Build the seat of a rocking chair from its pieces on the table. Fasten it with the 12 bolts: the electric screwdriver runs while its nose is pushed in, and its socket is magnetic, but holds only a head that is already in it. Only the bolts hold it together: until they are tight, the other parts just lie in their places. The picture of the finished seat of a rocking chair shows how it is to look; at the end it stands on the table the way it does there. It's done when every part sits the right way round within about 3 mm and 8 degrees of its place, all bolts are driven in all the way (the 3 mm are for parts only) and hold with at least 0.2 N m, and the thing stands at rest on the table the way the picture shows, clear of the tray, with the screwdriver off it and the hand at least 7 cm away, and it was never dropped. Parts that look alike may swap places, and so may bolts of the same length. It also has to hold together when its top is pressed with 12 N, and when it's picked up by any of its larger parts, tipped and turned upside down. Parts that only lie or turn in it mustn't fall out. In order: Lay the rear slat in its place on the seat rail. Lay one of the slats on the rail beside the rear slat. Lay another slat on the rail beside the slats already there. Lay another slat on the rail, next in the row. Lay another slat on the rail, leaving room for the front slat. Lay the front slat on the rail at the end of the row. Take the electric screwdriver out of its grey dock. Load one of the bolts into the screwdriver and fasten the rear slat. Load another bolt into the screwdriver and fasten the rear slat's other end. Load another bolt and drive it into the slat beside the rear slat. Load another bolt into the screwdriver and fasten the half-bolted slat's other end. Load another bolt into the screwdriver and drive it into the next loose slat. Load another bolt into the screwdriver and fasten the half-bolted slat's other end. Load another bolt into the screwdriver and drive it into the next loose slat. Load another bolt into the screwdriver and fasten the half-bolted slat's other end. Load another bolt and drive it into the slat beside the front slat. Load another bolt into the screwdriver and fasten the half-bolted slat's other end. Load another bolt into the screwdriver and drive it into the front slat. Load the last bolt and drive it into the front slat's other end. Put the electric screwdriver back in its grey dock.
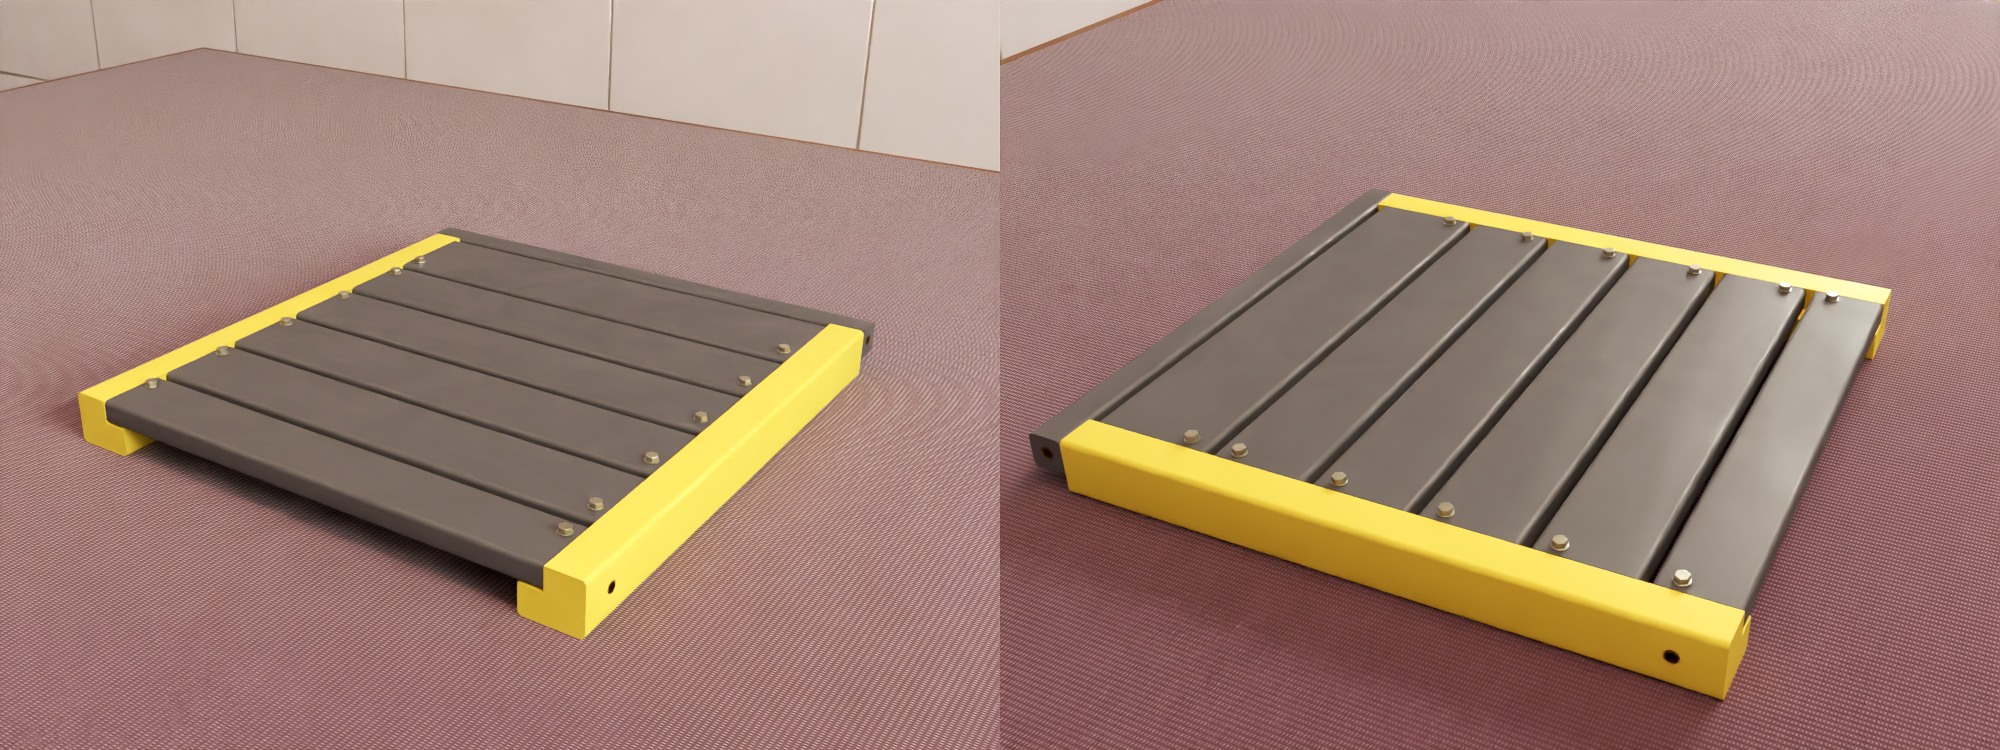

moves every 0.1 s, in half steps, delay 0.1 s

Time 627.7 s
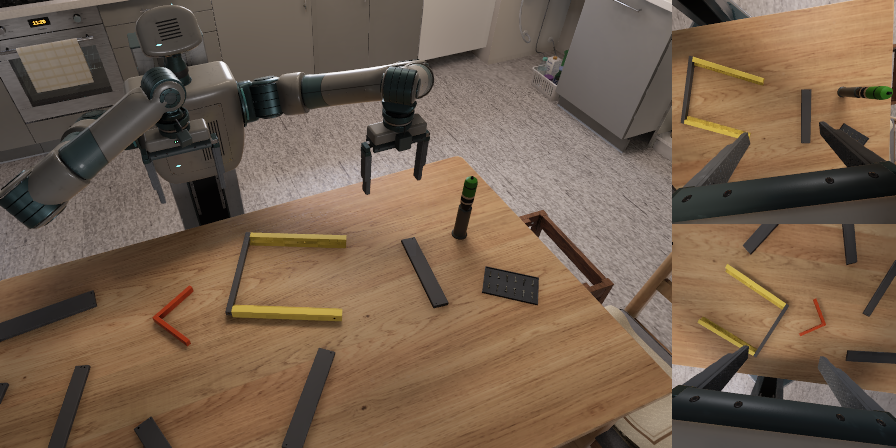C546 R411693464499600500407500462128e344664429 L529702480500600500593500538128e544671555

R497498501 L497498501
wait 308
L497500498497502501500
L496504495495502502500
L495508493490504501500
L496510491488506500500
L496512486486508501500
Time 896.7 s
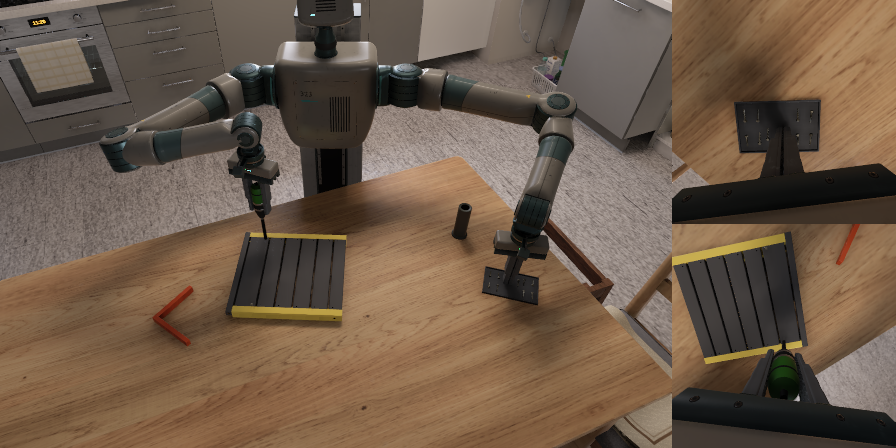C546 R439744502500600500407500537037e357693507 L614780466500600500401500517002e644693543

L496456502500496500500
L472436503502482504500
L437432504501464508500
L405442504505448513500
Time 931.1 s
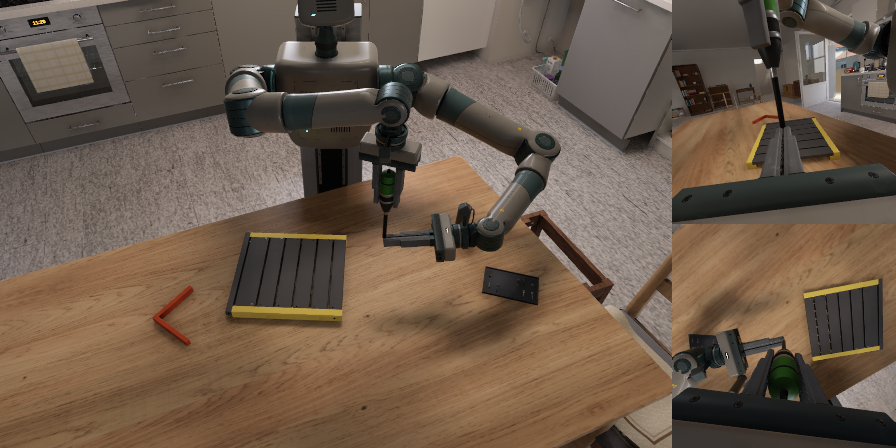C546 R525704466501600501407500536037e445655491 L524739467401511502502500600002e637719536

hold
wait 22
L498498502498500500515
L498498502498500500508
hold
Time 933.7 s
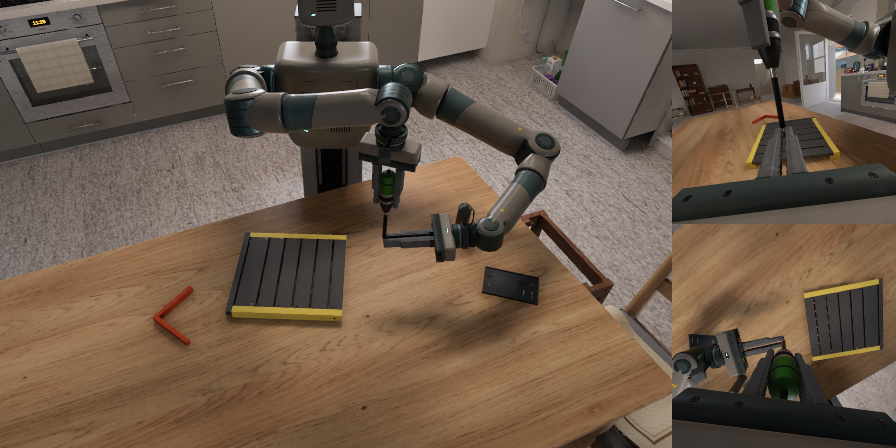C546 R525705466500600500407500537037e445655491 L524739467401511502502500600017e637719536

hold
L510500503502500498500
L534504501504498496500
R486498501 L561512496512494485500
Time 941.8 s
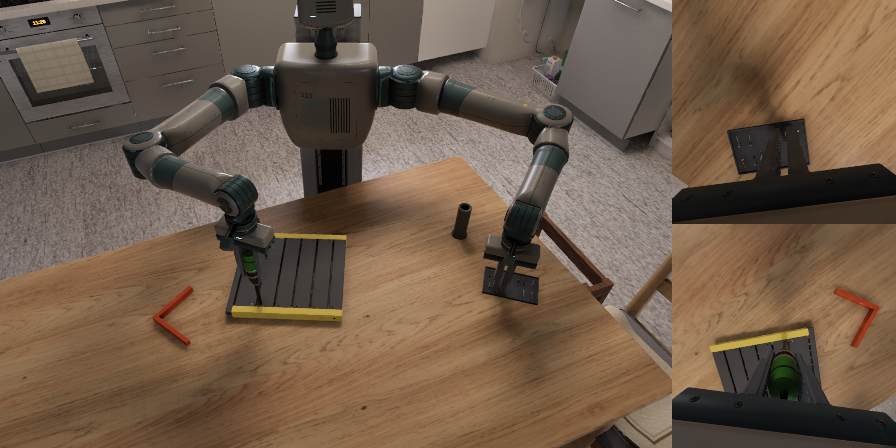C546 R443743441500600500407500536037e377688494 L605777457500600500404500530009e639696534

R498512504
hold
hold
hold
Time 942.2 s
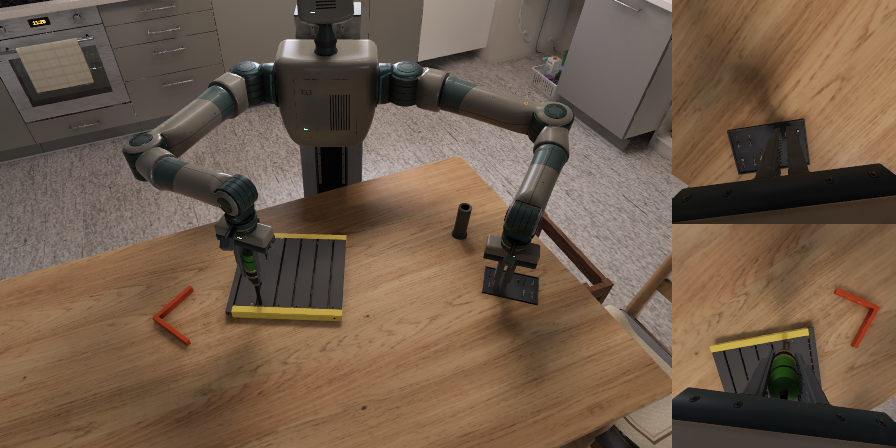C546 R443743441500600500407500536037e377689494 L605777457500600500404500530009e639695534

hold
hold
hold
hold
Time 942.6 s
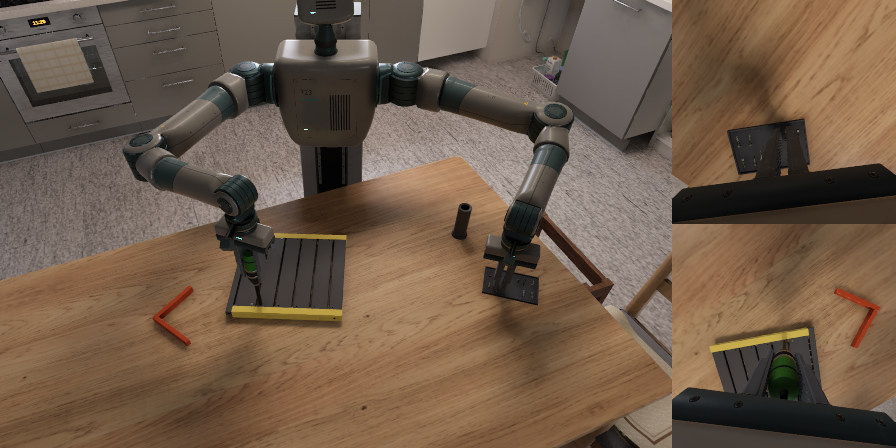C546 R443743441500600500407500536037e377689494 L605777457500600500404500530009e639695534

hold
R498512502
hold
hold
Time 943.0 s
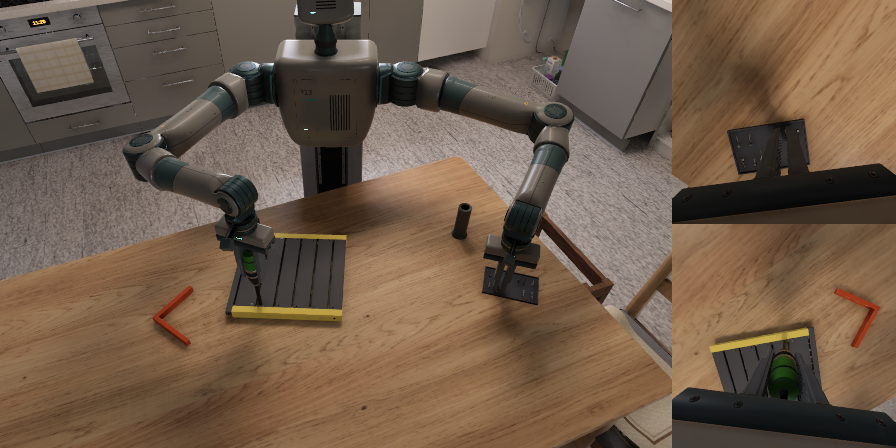C546 R443743441500600500407500536037e377689494 L605777457500600500404500530009e639695534

hold
hold
hold
hold
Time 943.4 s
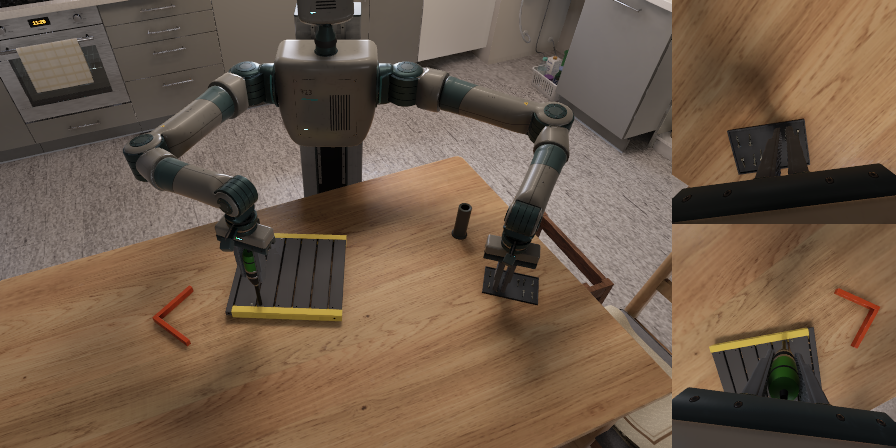C546 R443743441500600500407500536037e377689494 L605777457500600500404500530009e639695534

L498500502
L496504504500502500500
L496506504
L496508504
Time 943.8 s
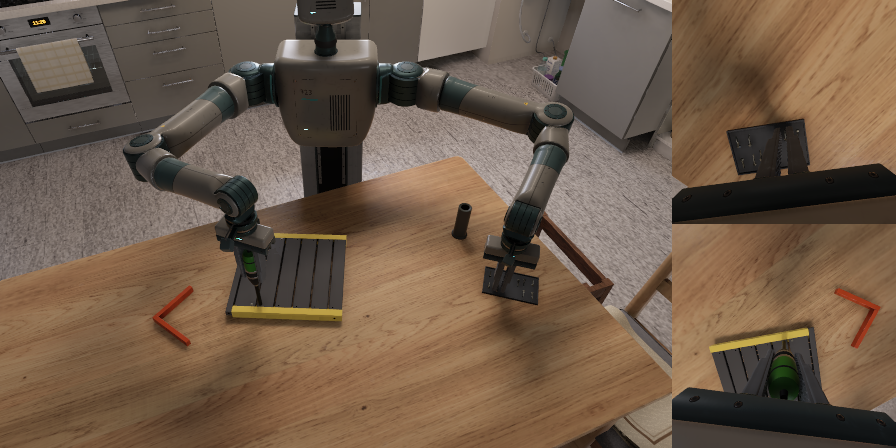C546 R443743441500600500407500536037e377689494 L605778458500600500405500530009e639695534

R498510504 L498508502
R498512504 L498508500
hold
hold
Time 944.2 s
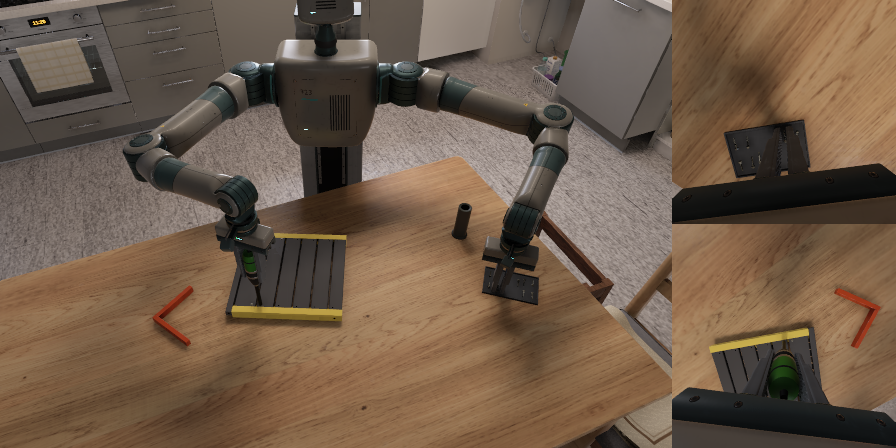C546 R443743441500600500407500536037e377689494 L605779457500600500405500530009e639696534

hold
hold
hold
hold
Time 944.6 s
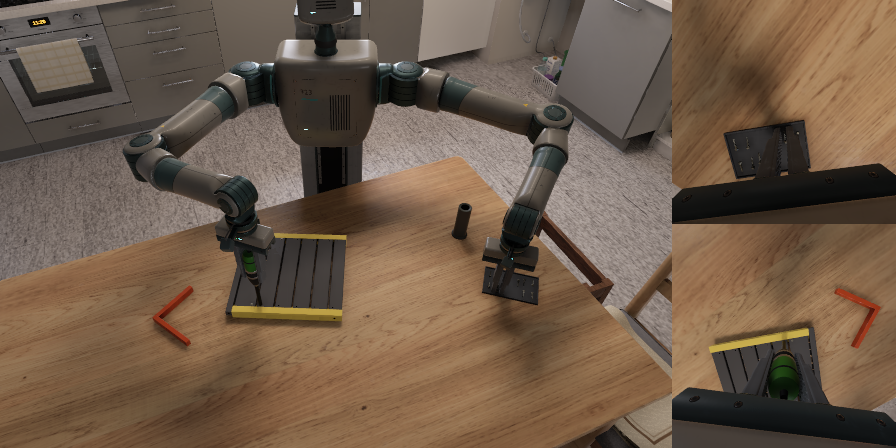C546 R443744441500600500407500536037e377689494 L605780457500600500405500530009e639696534

hold
hold
L498498502500500500491
R498512502
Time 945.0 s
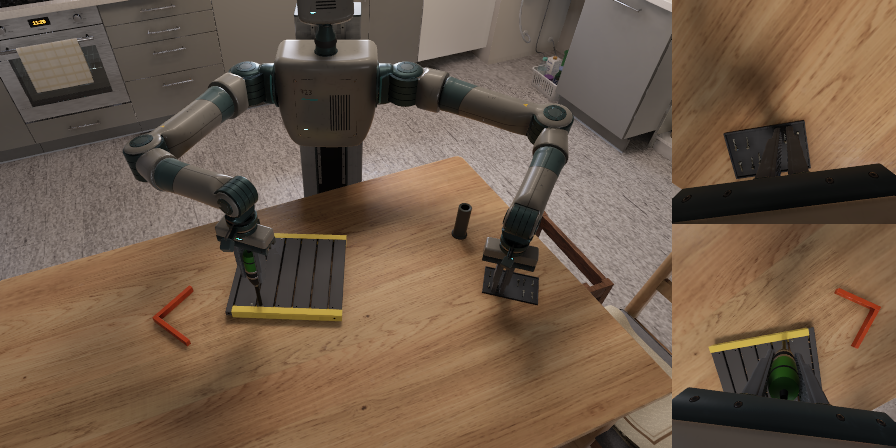C546 R443744441500600500407500536037e377689494 L605779457500600500405500530004e639696534

hold
hold
L498492502
L498470502500498500500
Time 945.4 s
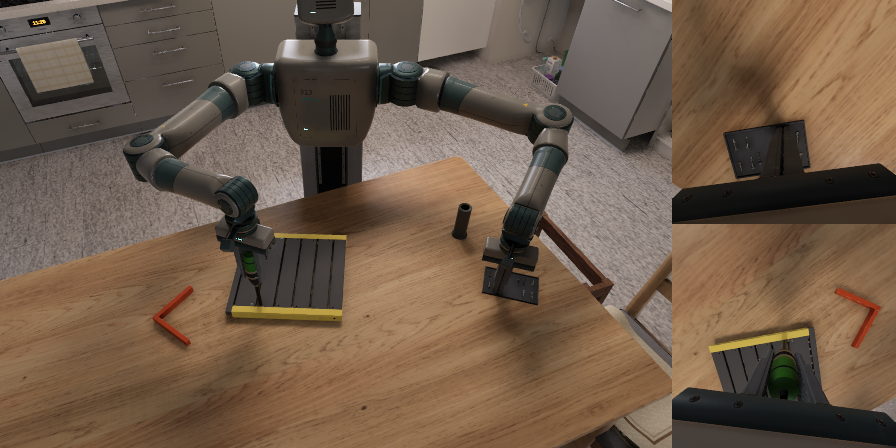C546 R443744441500600500407500536037e377689494 L605779458500600500405500530002e639696534

L487448505500490502500
L459436510501470506500
L428436513503452510500
L406446512507436515500
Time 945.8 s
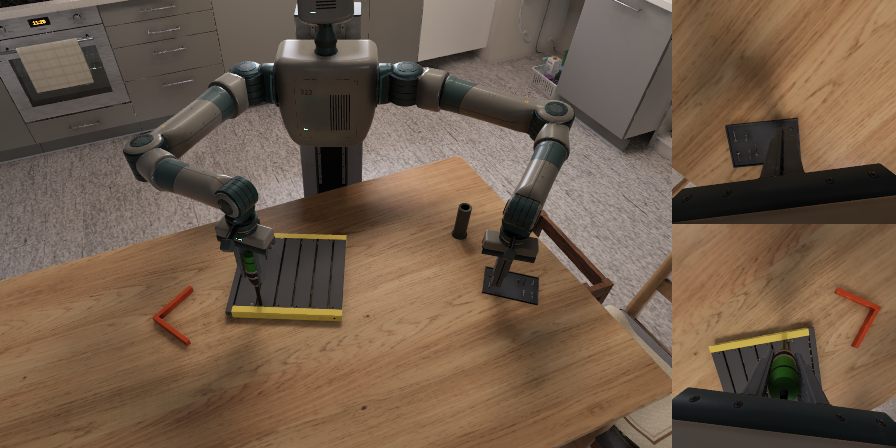C546 R443744441500600500407500536037e377689494 L599770459497600500401497516002e639693534

L394460511508430519500
L392470511512428523500e486494476
L392474511513430529500
L394476511517434534500
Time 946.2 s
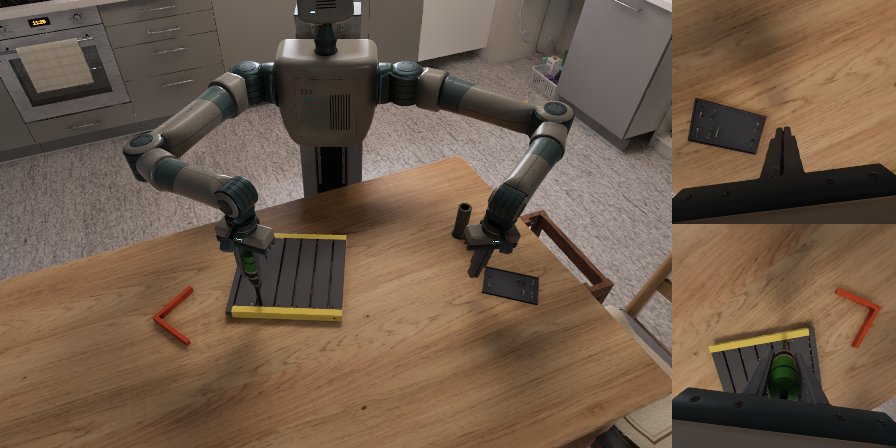C546 R443744441500600500407500536037e377689494 L581764460484599502405485474002e637692531

L396478511520436540500
L400474512524440543500
L404472512525442547500
L406470511529446549500
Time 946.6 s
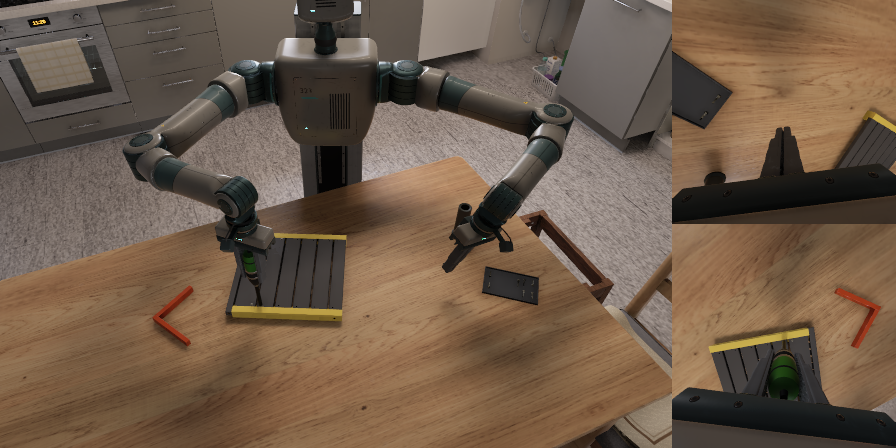C546 R443744441500600500407500536037e377689494 L564760462460591504427470439002e637694531

L408468511531450551500e505520509
L408468511535456554500
L412466511536460556500
L415464509538464558500
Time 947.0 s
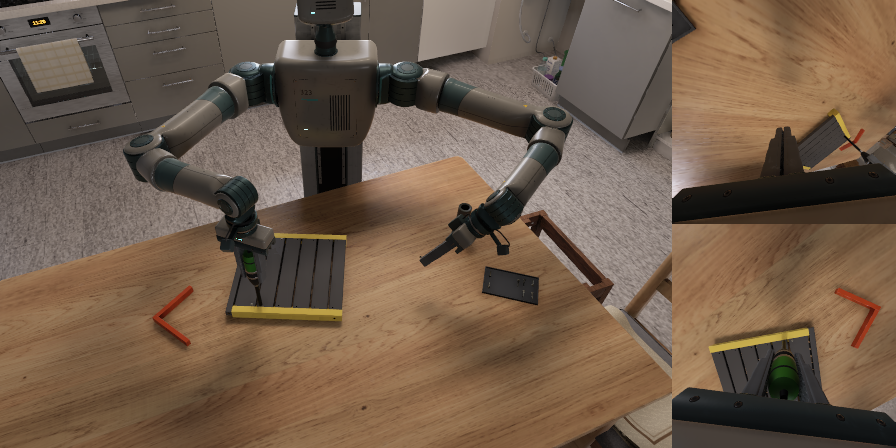C546 R443744441500600500407500536037e377690494 L548755464432574505457467416002e638698533

R498510504 L419464508540468560500
L423462506542472561500
L427462505544476561500
R498512502 L431462507542478561500
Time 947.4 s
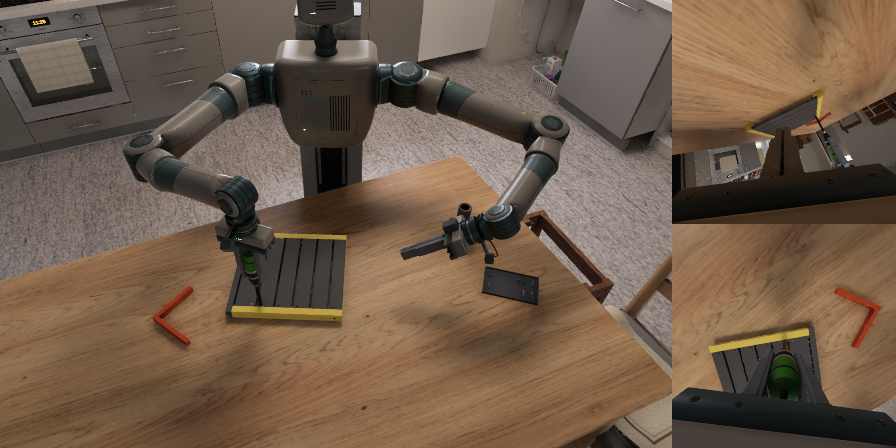C546 R443744441500600500407500536037e377690494 L535749465410544506483480403002e638706533

L437466508540480558500
L449468507531484547500
L464470502523490534500
L478480500512494519500
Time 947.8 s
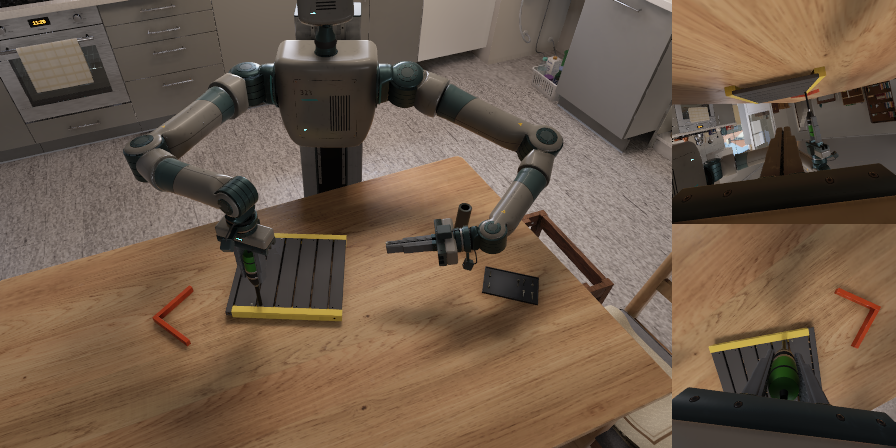C546 R443744441500600500407500536037e377690494 L526743466401515503497497400002e637715534

hold
L496496502
hold
hold
hold
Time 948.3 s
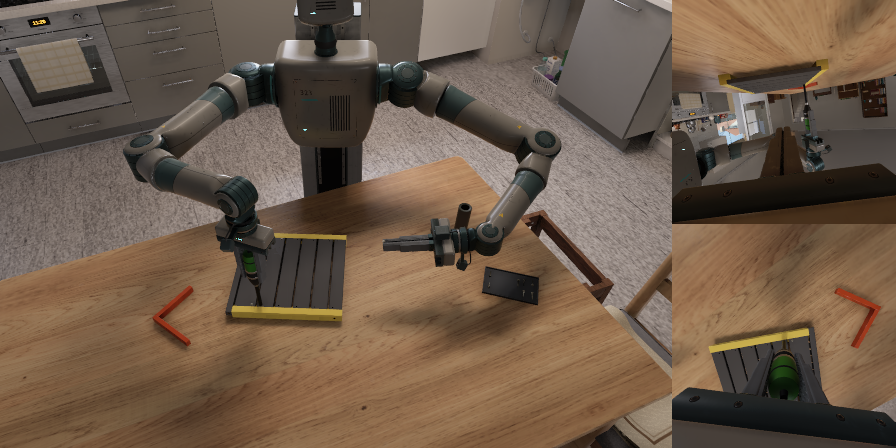C546 R443744441500600500407500536037e377690494 L524742466401511502498500400002e637716534

hold
hold
hold
hold
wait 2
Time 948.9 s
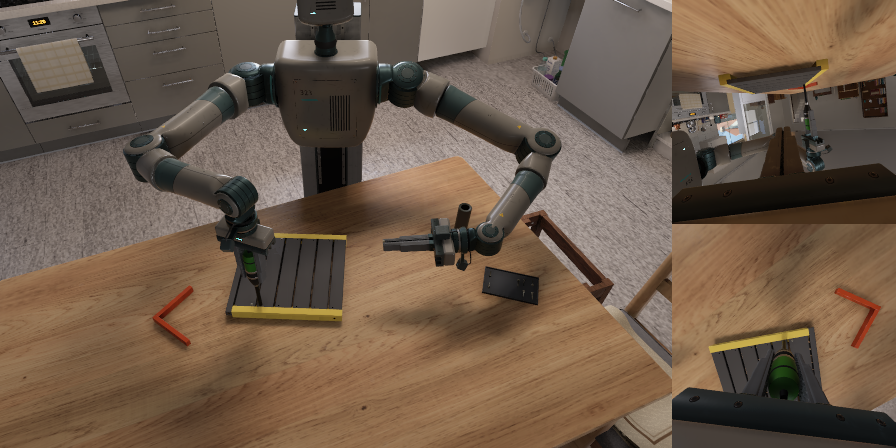C546 R443744441500600500407500536037e377690494 L524742466401511502498500400002e637716534

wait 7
R498502502
R498492502 L496498502
R498470502
R502452500 L498496504
R529434509 L497496506
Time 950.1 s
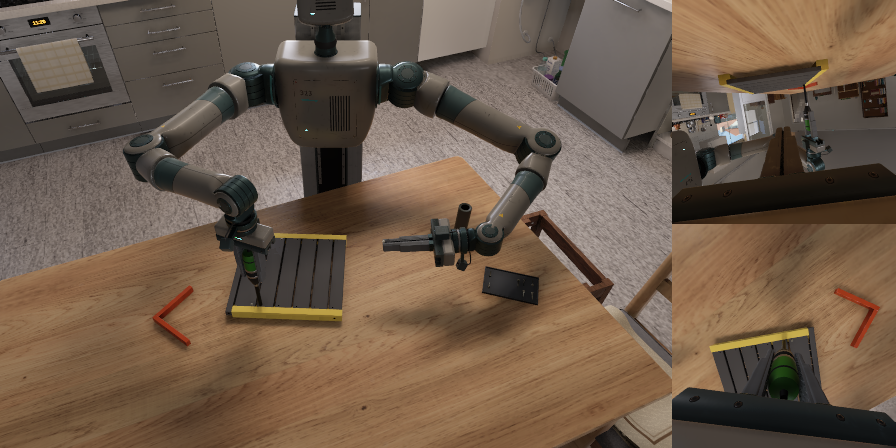C546 R443742441500600501407500536037e378688494 L524742466401511502498500400002e637716534

R566428523e546440483
R597434534e565434478 L498496504
R615440538
R619444540
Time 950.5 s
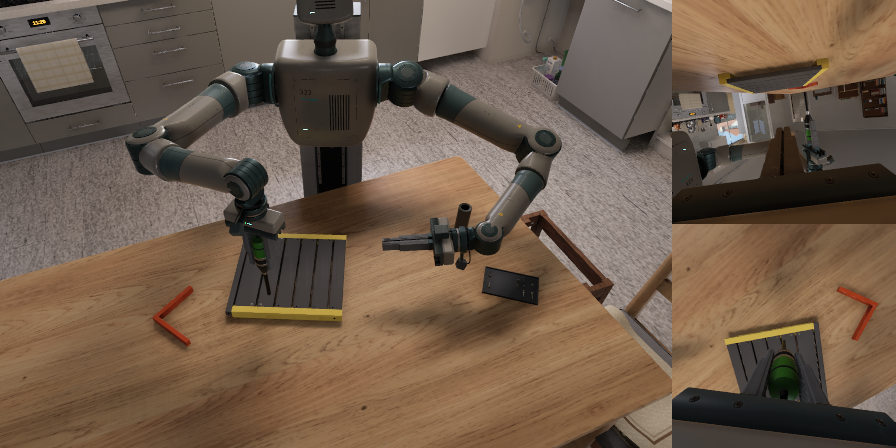C546 R454730444500600500407500537037e387678490 L524742466401511502498500400002e637715535

R618442540 L498496502
R618440542e592438485 L498496504
R620442544e598432490
R620442542
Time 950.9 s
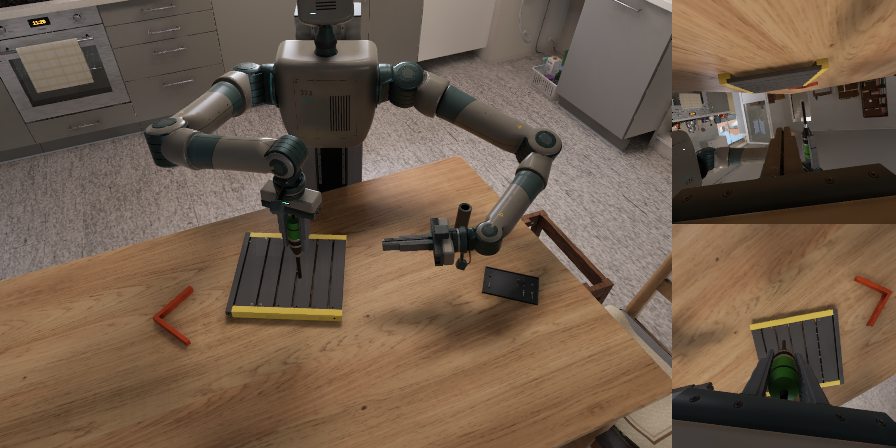C546 R475721451500600500407500537037e402668487 L524742466401511502498500400002e637715535

R620446542
R618446542
R620444544
R620442544
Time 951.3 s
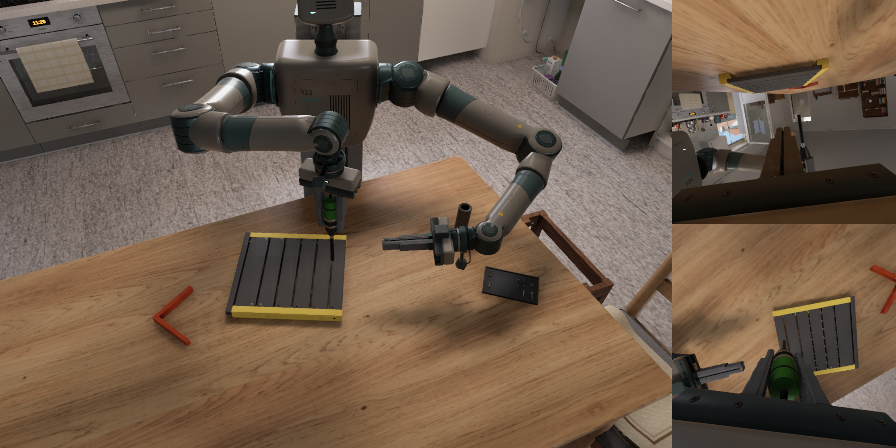C546 R497712458500600501407500537037e421660487 L524742467401511502498500400002e637715535

R620446542
R615454540
R605466535
R572486523
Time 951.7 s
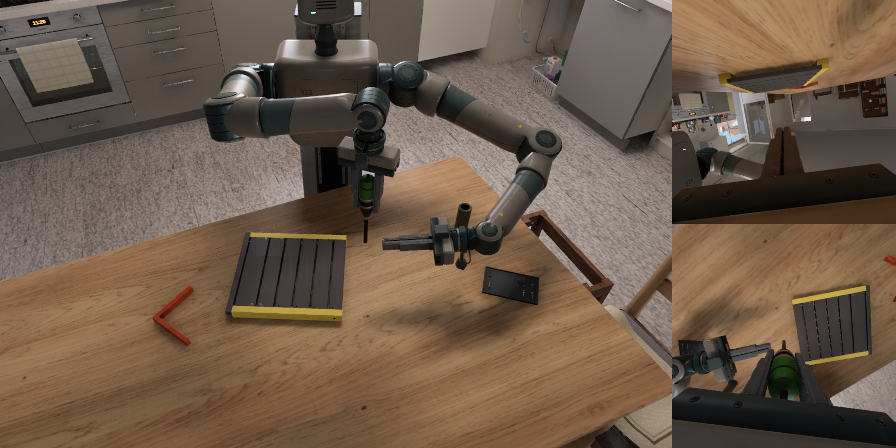C546 R518704465500600501407499536037e441655490 L524742467401511502498500400002e637715535

R535506514
R508514505
R498512502
R498506502
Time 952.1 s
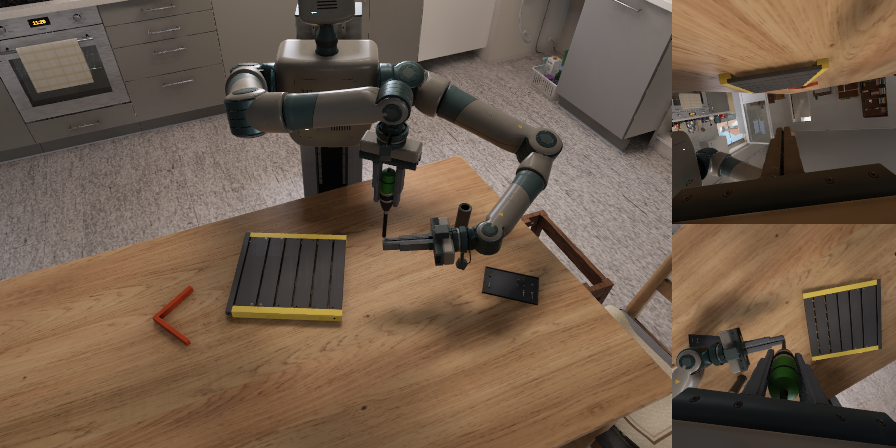C546 R525704466500600500407500537037e445656490 L524742467401511502498500400002e637715534

hold
hold
hold
L498496502
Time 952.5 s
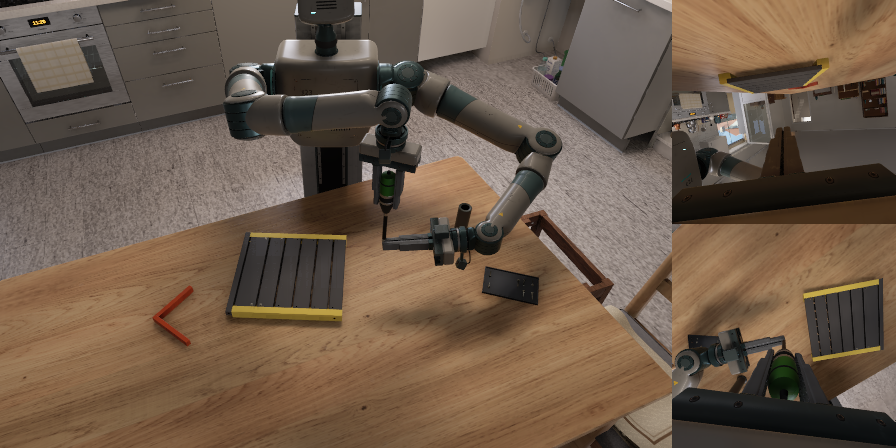C546 R525705466500600500407500537037e445656490 L524742467401511502498500400002e637715535

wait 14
L500496504
hold
L500494504
L498492502
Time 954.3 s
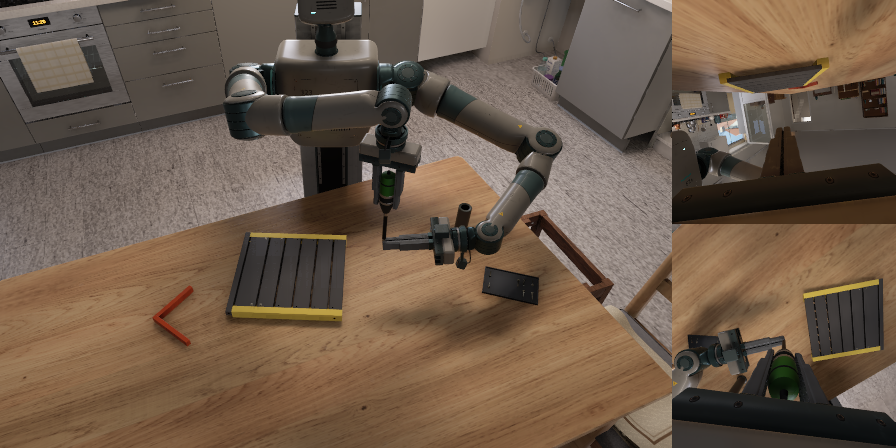C546 R525705466500600500407500537037e445656490 L524741467401511502498500400002e637715535

L498490502
L498488502
L500488502
L500484502
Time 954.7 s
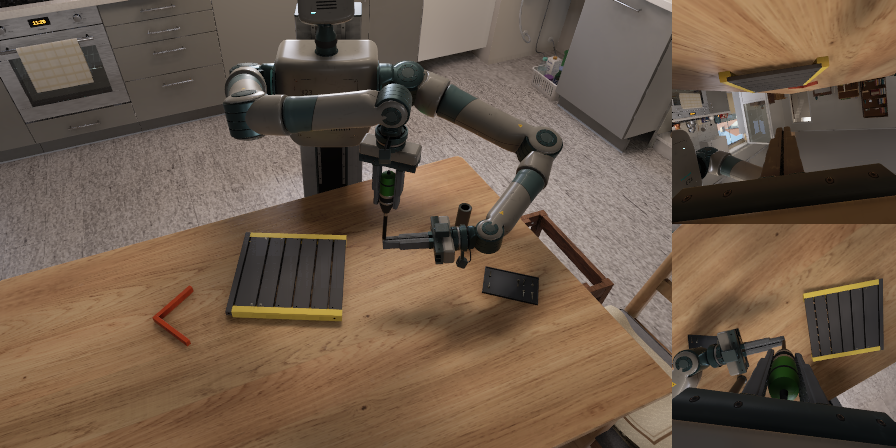C546 R525705466500600500407500537037e445656490 L524740467401511502498500400002e637714535

L500482502
L498482502
L498486500
L498486500
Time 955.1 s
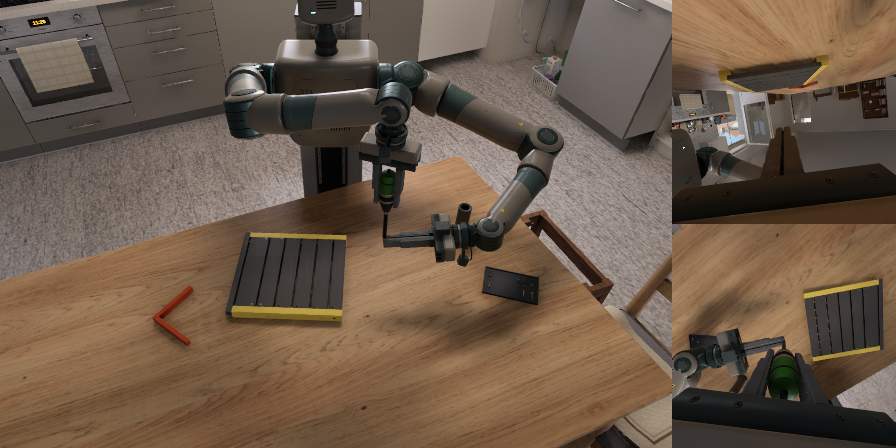C546 R525704466500600500407500537037e445656490 L524739467401512502498500400001e637713535

hold
L498490502
L498492504
L498496504
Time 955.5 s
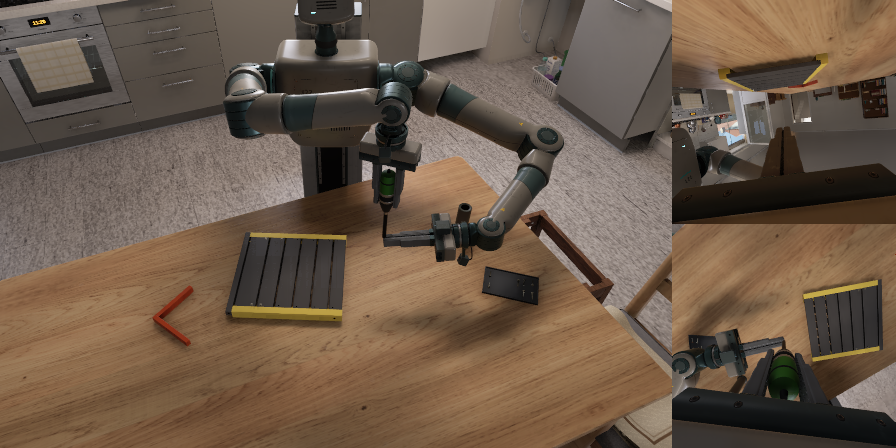C546 R525704466500600500407500536037e445656490 L524738467401512502498500400001e637713535

L498502504
L498504504
L498504504
hold
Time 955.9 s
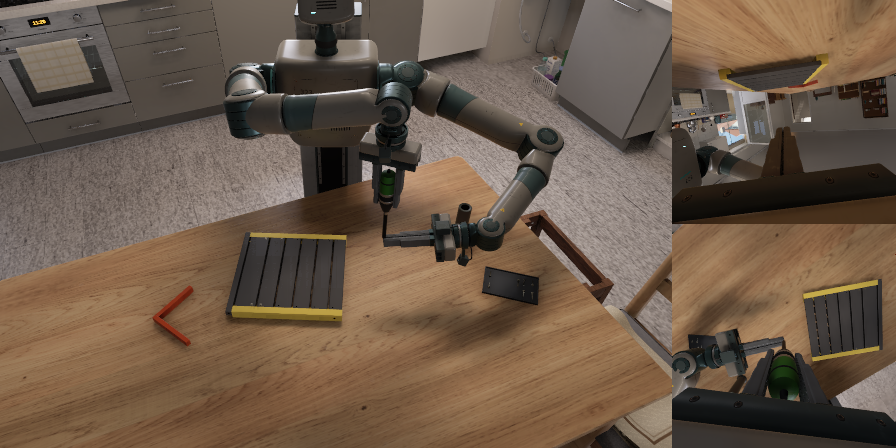C546 R525705466500600500407500536037e445656490 L524739467401511502498500400001e637714535

hold
hold
hold
hold
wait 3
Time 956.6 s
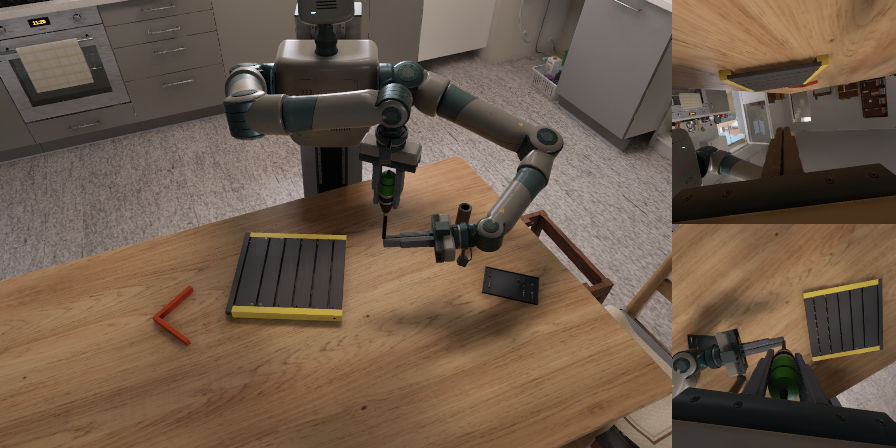C546 R525705466500600501407500537037e445656490 L524739467401511502498500400001e637714535

hold
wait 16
L498498502500500500514
L498498502500500500509
hold
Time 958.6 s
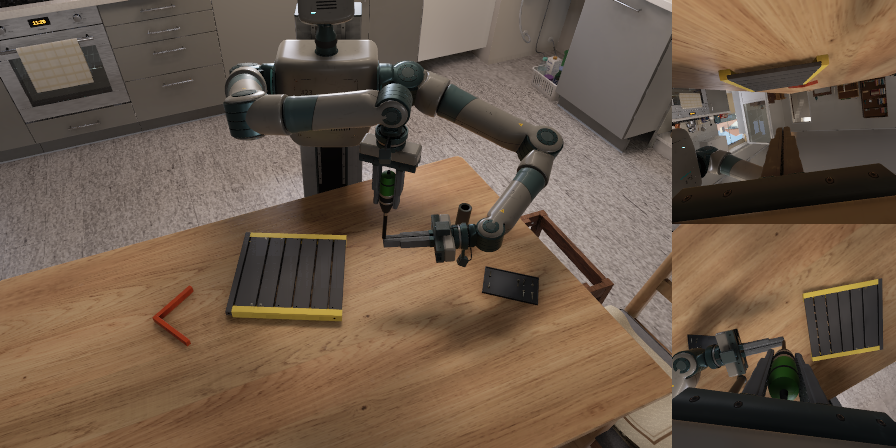C546 R525705466500600500407500537037e445656490 L524739467401511502498500400010e637714535

hold
L500498502
L518500504498502500500
R496496504 L542502502492504495500
R481502512e484498498 L568512499480510484500
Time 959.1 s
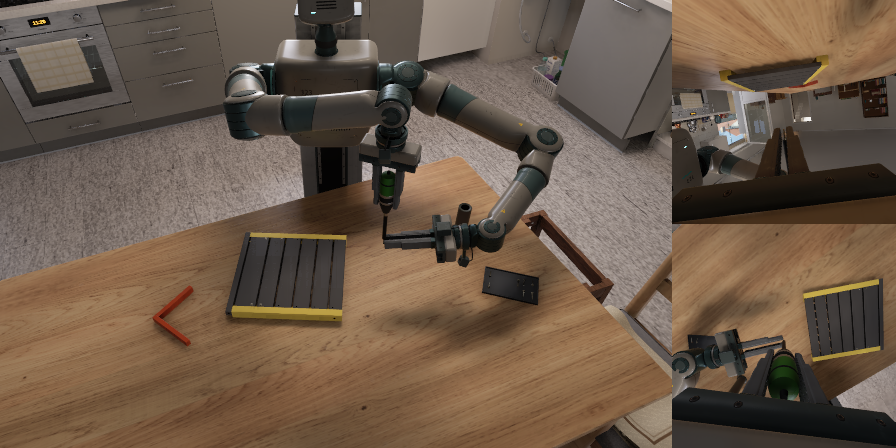C546 R525705466500600500407500537037e445656490 L527740467401512503497499400010e638714536

R464508522 L585524497465518472500
R436518536 L593532493454524463500
R415526546 L595534494446528458500e503464494
R400532552 L597536492444528456500
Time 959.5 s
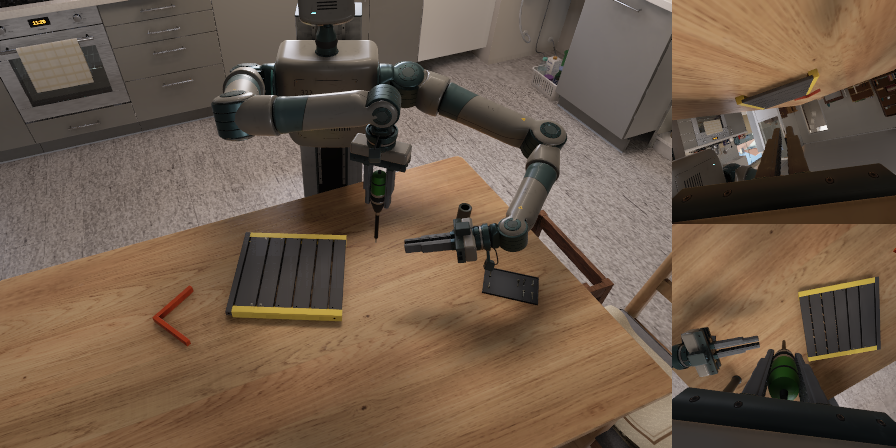C546 R516709471500600499407501536037e433657489 L543745466405531509483476404010e639709537

R394532557 L600536490444530456500
R395532560 L602538486446532456500
R399532560 L602534484448534456500
R397532560 L604534483450538455500
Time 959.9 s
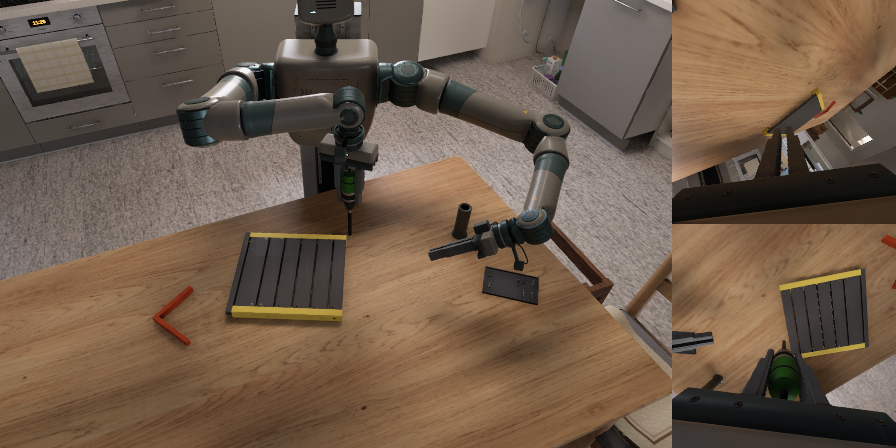C546 R498715481501600499407501536037e414660488 L561751463419557511457455422010e640704537

R393532559 L606536485452540455500
R391532561e396522517 L606536485454544455500
R391532561 L608536485458548456500
R393534565 L606534485462552456500
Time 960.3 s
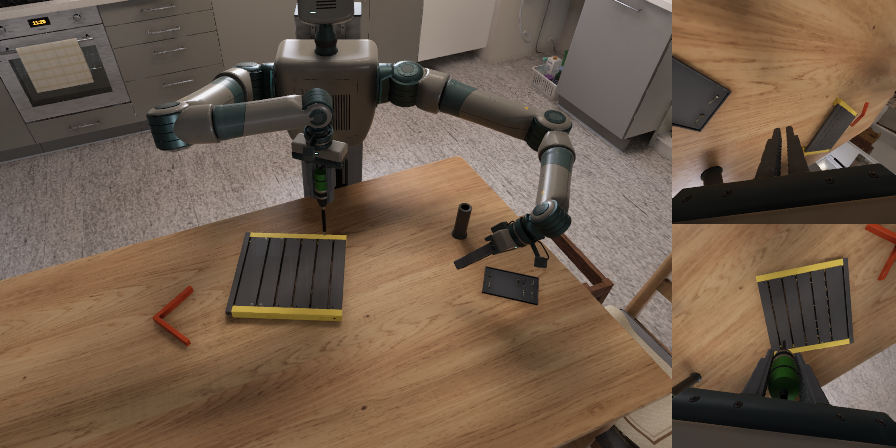C546 R480722490501600499407501536037e395664490 L579758460439579510428451450010e640701536

R395538566 L606532485466554456500e492482481
R414546554e419532526 L604528483470556457500
R438552538 L604524483472558457500
R466546523 L605522481474558455500
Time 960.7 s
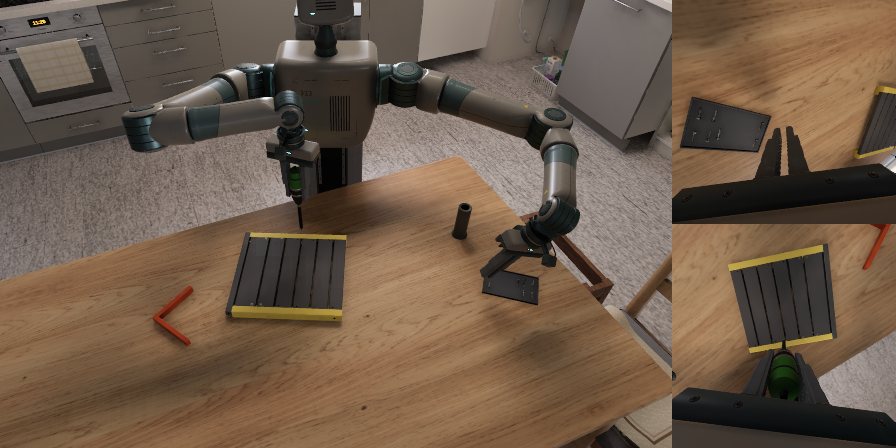C546 R465730500501600500407501536037e380669495 L598763457464593510407466486010e639698534

R487536511 L609528481476558455500
R497520506 L605534481476556455500
L598544482478554458500
R498498504 L570550487483540468500
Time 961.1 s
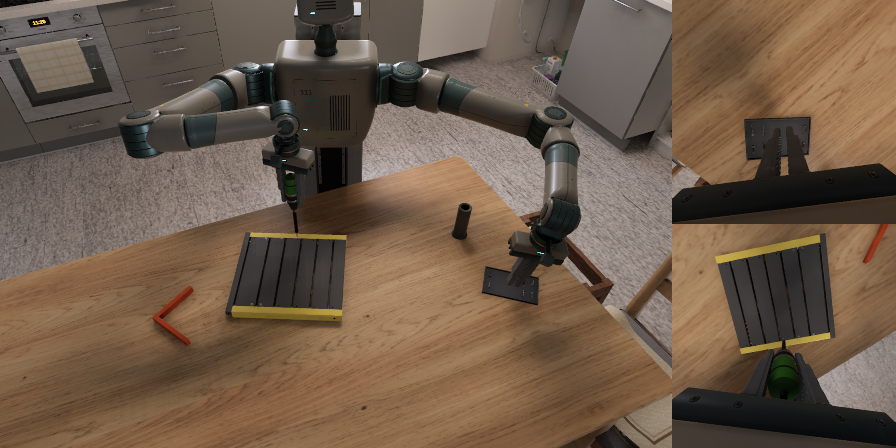C546 R464735501500600500407500537037e379672495 L617770454492600504403491521010e639697535

L537552494490524481500
L512536497
L502520500
hold
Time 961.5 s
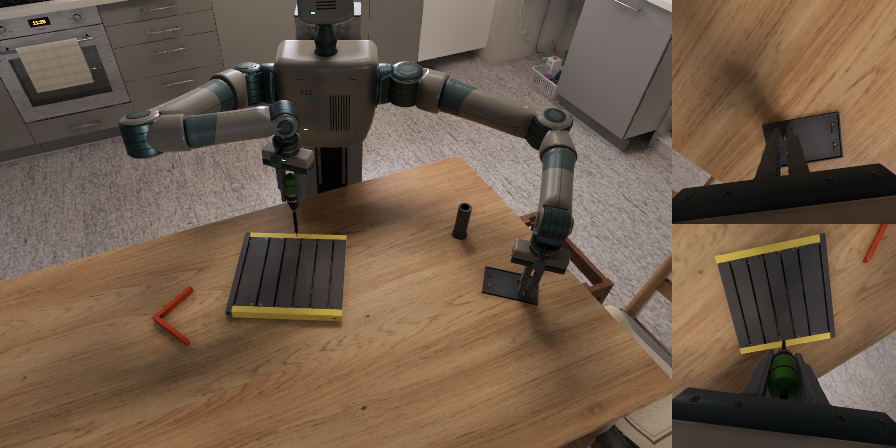C546 R463735501500600500407500537037e379673495 L622777453500600500405500532010e640699535

hold
hold
L498496502
hold
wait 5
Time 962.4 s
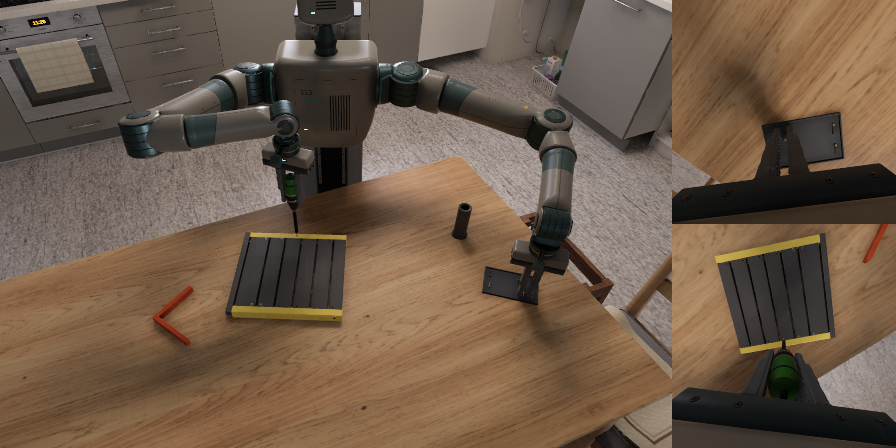C546 R463735501500600500407500537037e379672495 L621777453500600500405500531010e640699535

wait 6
R500500500
R500504500
R500506500
R498508500
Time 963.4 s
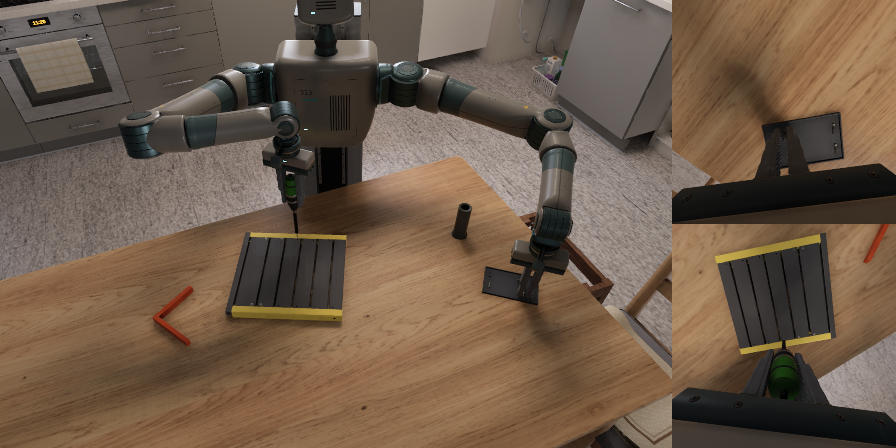C546 R464736500500600500407500537037e379673495 L621777453500600500405500531010e640699535

R498508502
R498508502
R498506502
R498506502
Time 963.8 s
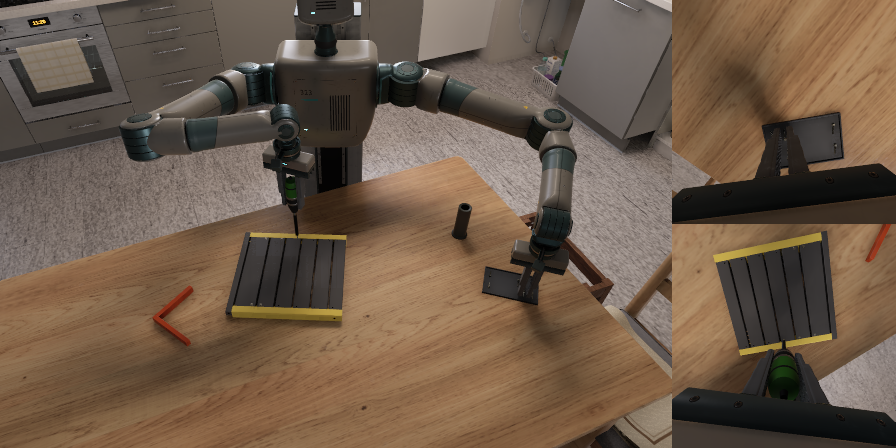C546 R464738500500600500407500537037e379675494 L621777453500600500405500531010e640699535

R498506502
R498506502
R498504504
R498504504
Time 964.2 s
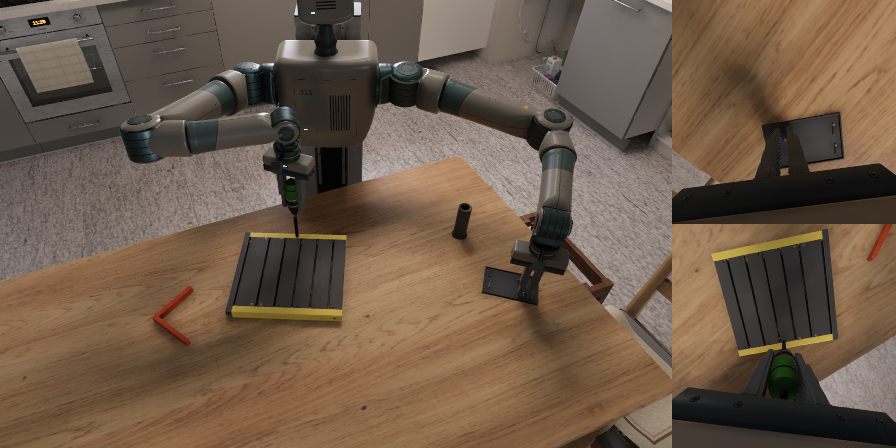C546 R464739500500600501407500537037e379676494 L621777453500600500405500531010e640699535

R498506502
R498506502
R500506502
R500506502
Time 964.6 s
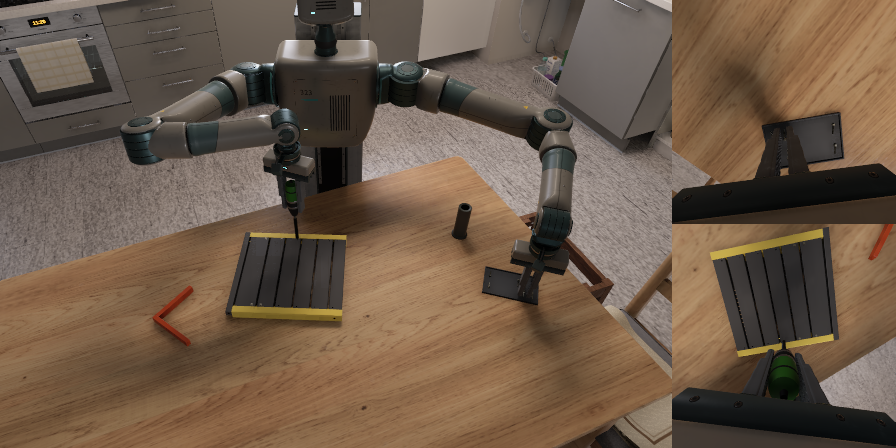C546 R463741500500600500407500537037e379677494 L621777453500600500405500531010e640699535

hold
hold
R498502502
hold
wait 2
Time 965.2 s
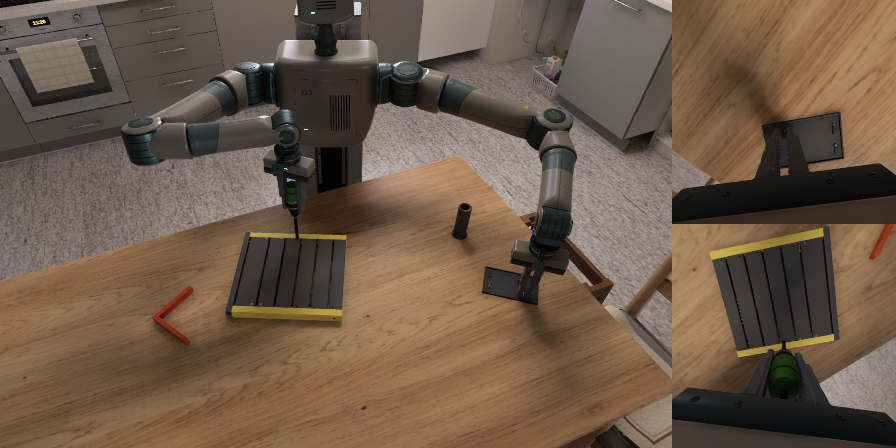C546 R464741500500600500407500537037e379677494 L621777453500600500405500531010e640699535

R498504502e510590485
R498506502 Le496500496
hold
hold
